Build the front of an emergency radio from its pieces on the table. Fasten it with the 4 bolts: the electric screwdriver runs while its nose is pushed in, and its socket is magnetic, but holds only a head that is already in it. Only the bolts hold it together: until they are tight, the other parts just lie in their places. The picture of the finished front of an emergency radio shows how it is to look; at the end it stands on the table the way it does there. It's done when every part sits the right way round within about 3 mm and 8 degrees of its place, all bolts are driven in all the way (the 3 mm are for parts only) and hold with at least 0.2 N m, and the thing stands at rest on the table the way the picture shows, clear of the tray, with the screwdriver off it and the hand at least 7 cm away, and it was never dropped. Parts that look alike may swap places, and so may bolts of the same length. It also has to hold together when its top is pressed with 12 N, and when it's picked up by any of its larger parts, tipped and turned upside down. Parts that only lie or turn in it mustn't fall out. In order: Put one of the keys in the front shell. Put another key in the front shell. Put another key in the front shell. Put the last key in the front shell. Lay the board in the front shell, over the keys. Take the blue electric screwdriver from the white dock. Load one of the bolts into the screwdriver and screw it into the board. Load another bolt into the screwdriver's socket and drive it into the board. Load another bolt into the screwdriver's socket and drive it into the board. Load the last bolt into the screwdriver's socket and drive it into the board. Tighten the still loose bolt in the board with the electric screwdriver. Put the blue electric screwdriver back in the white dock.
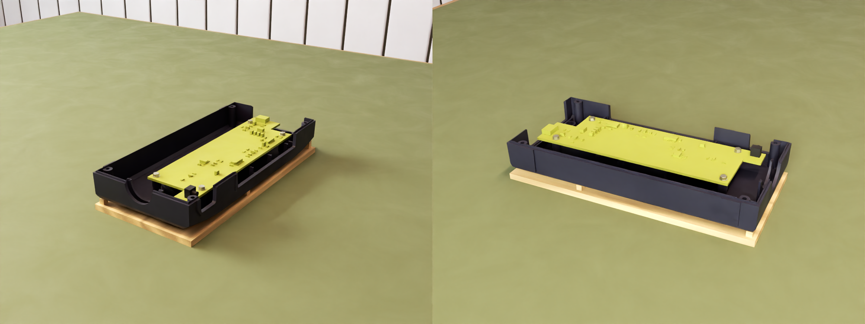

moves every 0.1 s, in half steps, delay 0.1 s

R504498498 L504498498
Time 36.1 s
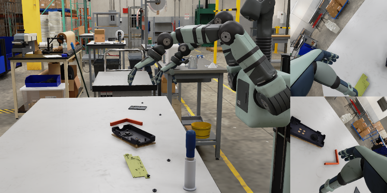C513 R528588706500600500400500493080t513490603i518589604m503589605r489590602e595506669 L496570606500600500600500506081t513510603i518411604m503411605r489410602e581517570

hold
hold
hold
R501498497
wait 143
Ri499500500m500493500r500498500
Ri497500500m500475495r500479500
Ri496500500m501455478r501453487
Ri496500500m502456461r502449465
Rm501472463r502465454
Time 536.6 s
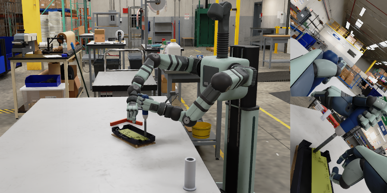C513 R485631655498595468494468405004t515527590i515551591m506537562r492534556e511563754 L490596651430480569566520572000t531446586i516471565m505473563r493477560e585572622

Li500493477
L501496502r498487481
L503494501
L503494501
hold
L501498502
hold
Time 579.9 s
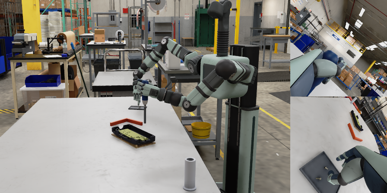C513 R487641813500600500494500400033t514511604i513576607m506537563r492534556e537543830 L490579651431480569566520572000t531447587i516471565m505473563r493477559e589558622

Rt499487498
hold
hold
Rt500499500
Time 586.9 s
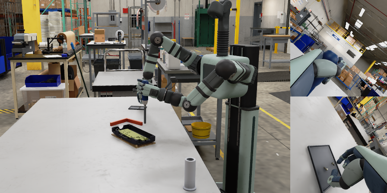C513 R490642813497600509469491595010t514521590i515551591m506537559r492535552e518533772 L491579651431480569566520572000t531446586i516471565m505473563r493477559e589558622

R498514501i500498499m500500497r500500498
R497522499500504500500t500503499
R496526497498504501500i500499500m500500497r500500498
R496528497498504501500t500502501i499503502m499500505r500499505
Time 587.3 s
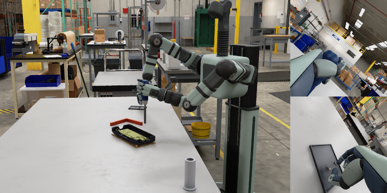C513 R489645813498600509471491595006t514524590i515549590m506537557r492535551e517536771 L491579651431480569566520572000t531446586i516471565m505473563r493477559e589558622

R499526498
R502518499
R502512499m500500502
R500508500m500500501
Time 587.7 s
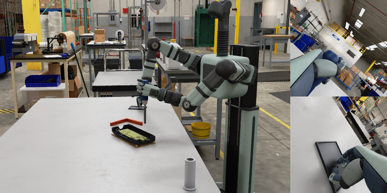C513 R489651812498600508473492596006t514526590i515552592m505536561r492534555e514541771 L490579651431480569566520572000t531446586i516471565m505473563r493477559e589558622

hold
R503506501
Ri500499500
Rt501503501i501496500 Li501493477
Rt501504501i501495500
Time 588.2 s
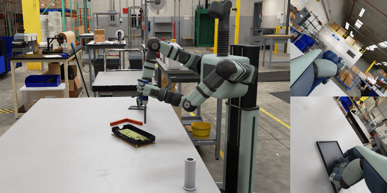C513 R488651812497600508473492596005t514527590i515553592m505536562r492534556e514541771 L491579651431479569566520572000t531446586i516471565m505473563r493477559e589558622

R501506502i501494500
Rt500503500i500494499
Rt500503500i500494499
Rt500503500
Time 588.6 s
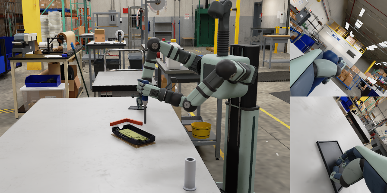C513 R488652812497600508473492596000t514530591i516546592m505536562r492534556e514541771 L491579651431479569566520572000t531446586i517471565m505473563r493477559e589558622

Rt501504500
Rt501504500
Rt501500500
Rt501502498i501497498r500500499 Lm501490482
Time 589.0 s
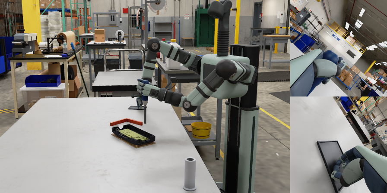C513 R488652812497600508473492596000t514533591i516544592m505536562r492534556e514541771 L491579651431479569566520572000t531446586i517471565m505473563r493477559e589558622

Rt501502498i501495497m500500497r500500497
Rt501503498
hold
R503502501m500500497r500500498
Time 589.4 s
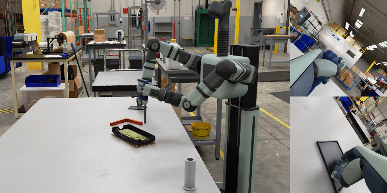C513 R488652812497600508473492596000t514532590i516543591m505536559r492534553e514542771 L491579651431480569566520572000t531446586i517471565m505473563r493477559e589558622

R503498501r500500498
R503494501m500500497r500500498 Li500493477
R503490501r500500498
R503486501m500500498r500501498
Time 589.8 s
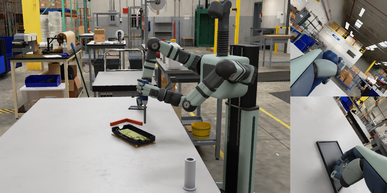C513 R488651812498600508473492596000t514532590i516543591m505536556r492534551e514541771 L490579651431480569566520572000t531446586i516471565m505473563r493477559e589558622

R503486501m500501498
R501488502 Lm500491482
R501492502r500501499
R502496499
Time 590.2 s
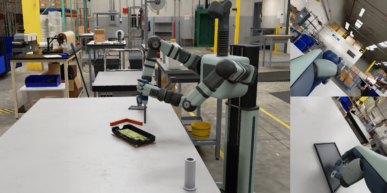C513 R488649812498600508473492596000t514532590i516543591m505537554r492535549e515539771 L491579651431480569566520572000t531446586i516471565m505473563r493477559e589558622

hold
hold
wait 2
R501498502t501506498i502493496
R501494502t501510495i502490493
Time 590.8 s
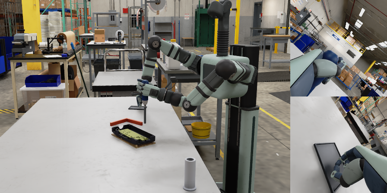C513 R488649812498600508473492596000t514532590i516543591m505537554r492536548e515539771 L491579651431480569566520572000t531446586i516471565m505473563r493477559e589558622

R503490501m500500499r500500499
R503486501
R501486502r500501499
hold
